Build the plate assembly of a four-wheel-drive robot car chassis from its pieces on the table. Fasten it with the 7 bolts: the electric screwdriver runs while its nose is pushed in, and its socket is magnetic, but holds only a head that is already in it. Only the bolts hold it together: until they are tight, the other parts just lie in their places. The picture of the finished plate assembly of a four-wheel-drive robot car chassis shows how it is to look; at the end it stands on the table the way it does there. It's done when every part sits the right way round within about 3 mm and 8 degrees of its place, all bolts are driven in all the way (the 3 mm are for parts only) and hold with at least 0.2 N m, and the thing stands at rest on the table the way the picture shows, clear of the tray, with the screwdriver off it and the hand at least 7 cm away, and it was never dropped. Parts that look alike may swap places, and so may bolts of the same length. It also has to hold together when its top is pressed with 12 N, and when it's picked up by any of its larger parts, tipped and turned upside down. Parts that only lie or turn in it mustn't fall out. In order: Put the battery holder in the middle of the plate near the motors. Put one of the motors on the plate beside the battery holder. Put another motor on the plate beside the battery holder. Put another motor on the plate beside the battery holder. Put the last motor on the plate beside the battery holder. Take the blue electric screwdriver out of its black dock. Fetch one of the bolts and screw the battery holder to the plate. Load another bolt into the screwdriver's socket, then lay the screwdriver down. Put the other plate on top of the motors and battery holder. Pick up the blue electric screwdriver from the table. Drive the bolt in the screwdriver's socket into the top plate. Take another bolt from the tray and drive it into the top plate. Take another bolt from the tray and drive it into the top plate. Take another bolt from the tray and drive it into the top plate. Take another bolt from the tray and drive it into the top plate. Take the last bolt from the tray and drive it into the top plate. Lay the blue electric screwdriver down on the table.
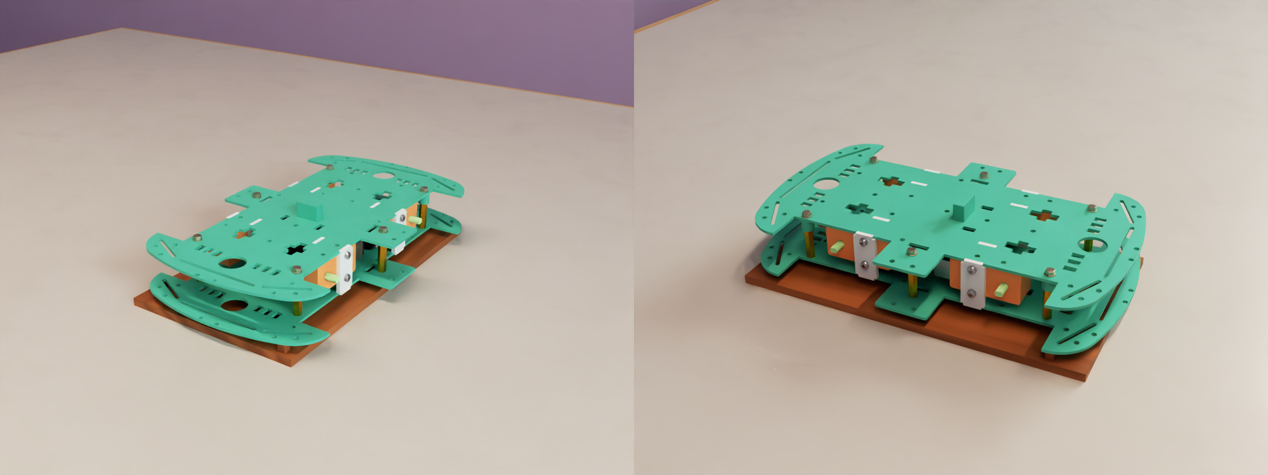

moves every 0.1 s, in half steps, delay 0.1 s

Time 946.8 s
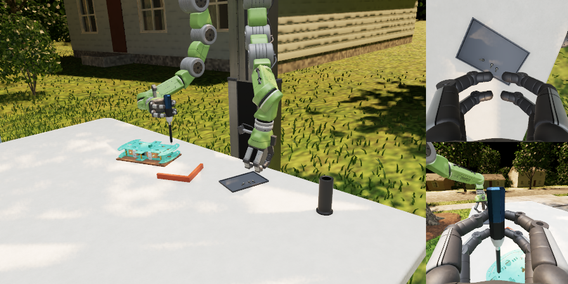C519 R448584604553501415415501447021t518481645i518518645m482519645r482482644e470557704 L530622529491599509557497582013t519515631i518486631m482486631r482514631e542536596

Ri499465481m499465481r499537478
Ri499465481m499465481r499537478
Ri499465481m499465481r499537478
Ri499465481m499465481r499537478
Ri499465481m499465481r499537478
Ri499465481m499465481r499537478
Ri499465481m499465481r499537478
Ri499465481m499465481r499537478
Ri499465481m499465481r499537478
Ri499465481m499465481r499537478
Ri499465481m499465481r499537478
Ri499465481m499465481r499537478
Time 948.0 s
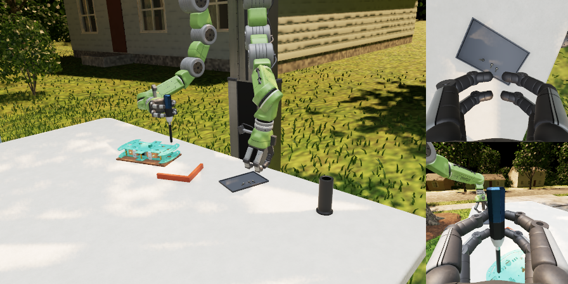C519 R448584604553501415415501447021t518481645i518518645m482519645r482482644e470557704 L530622529491599509557497582013t519515631i518486631m482486631r482514631e542536596

Ri499465481m499465481r499537478
Ri499465481m499465481r499537478
Ri499465481m499465481r499537478
Ri499465481m499465481r499537478
Ri499465481m499465481r499537478
Ri499465481m499465481r499537478
Ri499465481m499465481r499537478
Ri499465481m499465481r499537478
Ri499465481m499465481r499537478
Ri499465481m499465481r499537478
Ri499465481m499465481r499537478
Ri499465481m499465481r499537478
Ri499465481m499465481r499537478
Ri499465481m499465481r499537478
Ri499465481m499465481r499537478
Ri499465481m499465481r499537478
Rt501524488i499465481m499465481r499537478
Ri498465481m499465481r499537478
